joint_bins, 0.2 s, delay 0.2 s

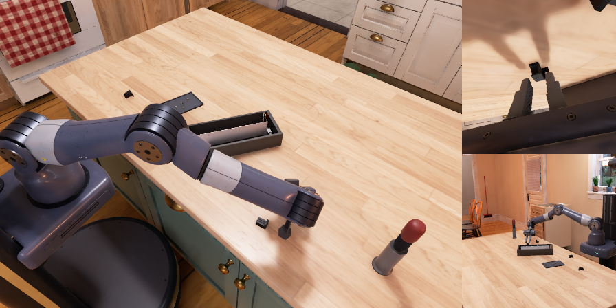R joints 73 78 32 43 86 66, 388 -544 31, 60 37 -71, -53 85 0, 22. Torso joints 430. Base. Camera -132 -682 748, 58 35 -74, 53 -85 0

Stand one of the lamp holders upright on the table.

128 129 127 128 128 128 51 128 128 128 128
